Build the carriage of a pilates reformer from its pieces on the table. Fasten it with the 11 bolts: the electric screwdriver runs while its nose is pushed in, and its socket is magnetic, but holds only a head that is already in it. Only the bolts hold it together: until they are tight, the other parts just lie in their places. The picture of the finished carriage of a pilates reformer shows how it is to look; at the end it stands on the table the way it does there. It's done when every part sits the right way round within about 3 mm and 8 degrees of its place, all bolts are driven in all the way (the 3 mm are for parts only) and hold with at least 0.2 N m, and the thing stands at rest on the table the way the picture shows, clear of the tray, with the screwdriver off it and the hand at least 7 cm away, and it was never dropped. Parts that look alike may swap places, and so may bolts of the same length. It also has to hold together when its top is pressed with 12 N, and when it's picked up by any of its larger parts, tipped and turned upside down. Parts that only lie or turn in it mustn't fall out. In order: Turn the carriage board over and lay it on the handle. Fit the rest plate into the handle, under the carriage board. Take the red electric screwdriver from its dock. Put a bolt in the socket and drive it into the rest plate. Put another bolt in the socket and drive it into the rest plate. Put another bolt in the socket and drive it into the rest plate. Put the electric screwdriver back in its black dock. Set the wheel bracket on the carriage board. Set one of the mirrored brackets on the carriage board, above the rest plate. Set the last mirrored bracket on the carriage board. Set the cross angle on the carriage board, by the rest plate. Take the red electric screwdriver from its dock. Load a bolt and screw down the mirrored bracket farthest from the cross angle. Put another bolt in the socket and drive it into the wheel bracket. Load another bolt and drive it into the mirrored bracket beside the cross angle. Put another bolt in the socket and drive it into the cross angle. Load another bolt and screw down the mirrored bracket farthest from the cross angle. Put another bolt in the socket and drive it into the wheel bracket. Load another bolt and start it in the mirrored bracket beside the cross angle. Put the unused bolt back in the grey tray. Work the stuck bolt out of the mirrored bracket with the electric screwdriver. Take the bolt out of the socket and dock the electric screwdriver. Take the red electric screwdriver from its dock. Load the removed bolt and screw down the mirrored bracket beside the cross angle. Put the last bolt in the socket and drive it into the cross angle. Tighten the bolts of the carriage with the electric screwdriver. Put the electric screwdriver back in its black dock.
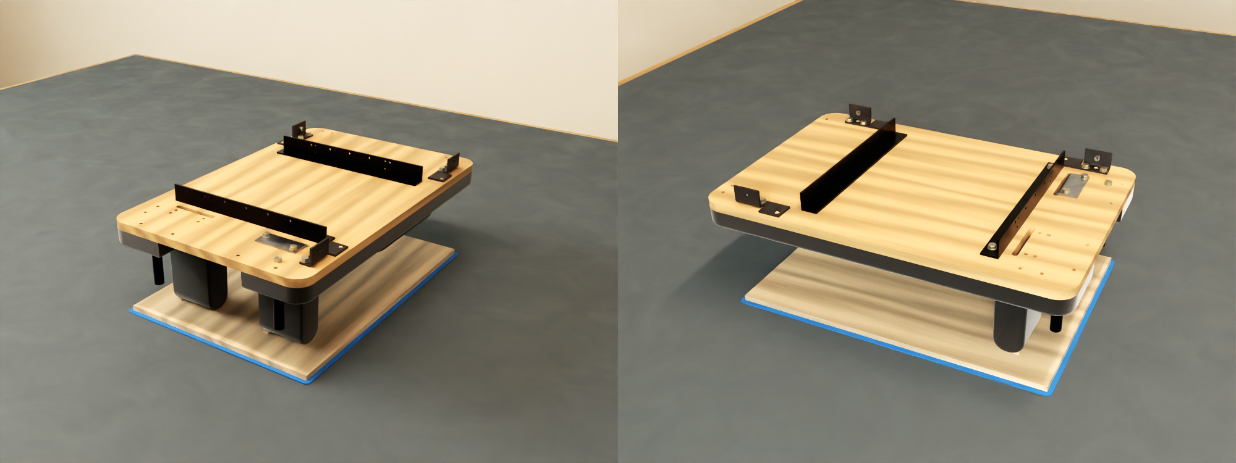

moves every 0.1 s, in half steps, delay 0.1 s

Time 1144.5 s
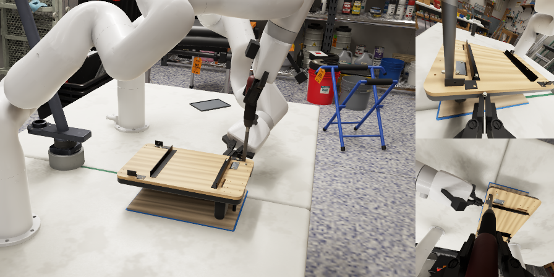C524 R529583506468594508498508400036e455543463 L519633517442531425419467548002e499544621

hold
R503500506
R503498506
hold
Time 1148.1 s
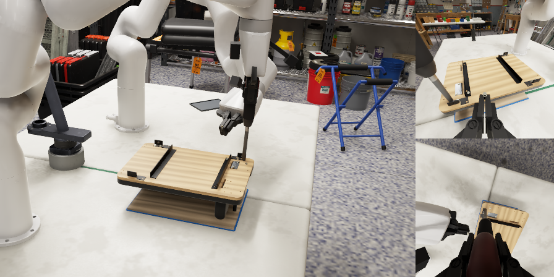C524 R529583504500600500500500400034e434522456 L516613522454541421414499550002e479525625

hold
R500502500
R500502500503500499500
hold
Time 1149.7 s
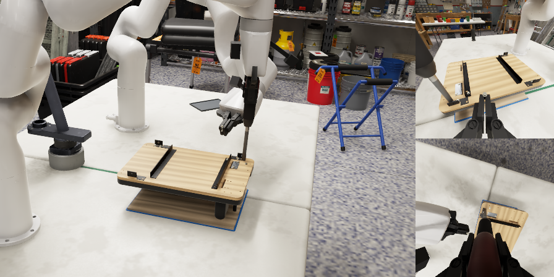C524 R529583504500600500500500400034e434522456 L516613522454541421414499550002e479525625

hold
hold
hold
hold
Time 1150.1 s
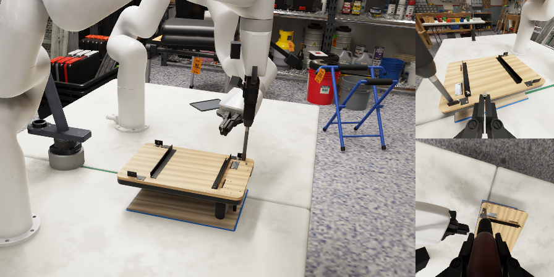C524 R529583504500600499500499400034e434522456 L516613522454541421414499550002e479525625

hold
hold
hold
hold
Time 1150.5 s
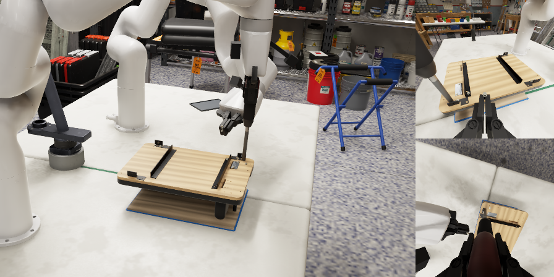C524 R529583504500600499500499400034e434522456 L516613522454541421414499550002e479525625

hold
hold
hold
hold
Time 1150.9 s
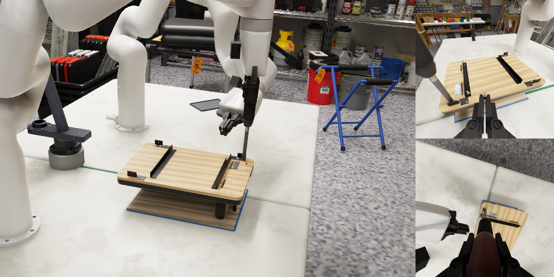C524 R529583504500600499500499400034e434522456 L516613522454541421414499550002e479525625

hold
hold
hold
hold
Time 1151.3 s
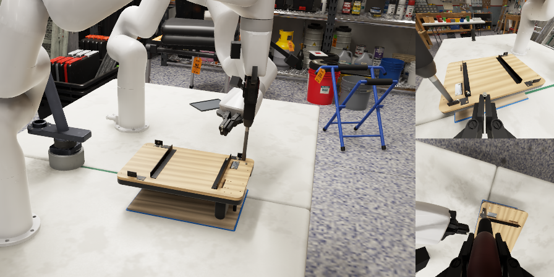C524 R528583504500600499500499400034e434522456 L516613522454541421414499550002e479525625

hold
hold
hold
R499504497
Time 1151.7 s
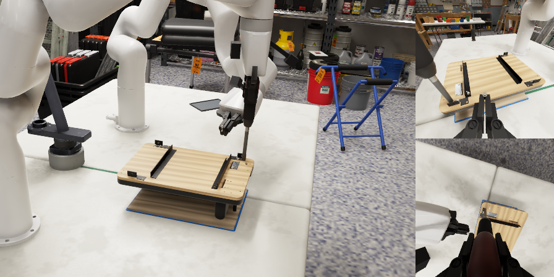C524 R529583504500600499500499400033e434522456 L516613522454541421414499550002e479525625

hold
R500502500
hold
hold
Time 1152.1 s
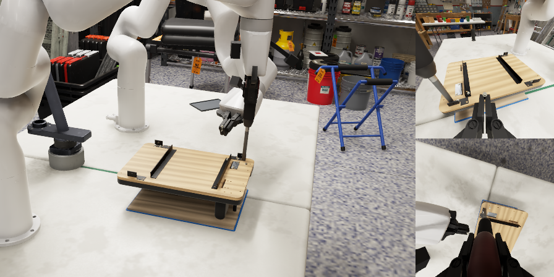C524 R529583504500600499500499400033e434522456 L516613522454541421414499550002e479525625

hold
hold
hold
hold
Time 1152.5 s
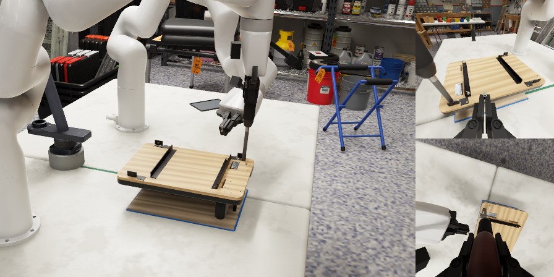C524 R529583505500600499500499400033e434522456 L516613522454541421414499550002e479525625

hold
hold
hold
hold
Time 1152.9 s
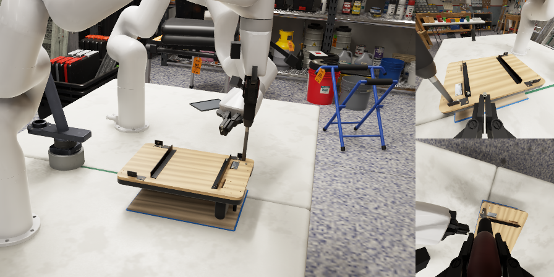C524 R528583505500600499500499400033e434522456 L516613522454541421414499550002e479525625

hold
R499502497
hold
hold
